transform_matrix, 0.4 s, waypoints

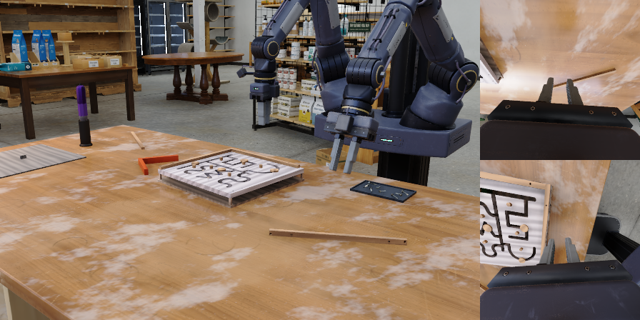R 402 -254 147, 0 0 -100, -99 -16 0, 21. L 632 136 121, 38 -2 -93, 4 100 -1, 26. Base. Camera 1576 612 431, -74 -61 -27, -63 77 0
right matrix: 0.161 -0.987 -0.001 0.402 -0.987 -0.161 -0.004 -0.254 0.004 0.002 -1.000 0.147; gripper: 0.021
left matrix: -0.926 0.039 0.375 0.632 0.034 0.999 -0.019 0.136 -0.376 -0.005 -0.927 0.121; gripper: 0.026
base: 0.000 0.000 0.000

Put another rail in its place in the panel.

right matrix: 0.161 -0.987 -0.002 0.402 -0.987 -0.161 -0.004 -0.254 0.004 0.002 -1.000 0.147
left matrix: -0.908 -0.126 0.399 0.689 -0.112 0.992 0.059 0.191 -0.403 0.009 -0.915 0.099
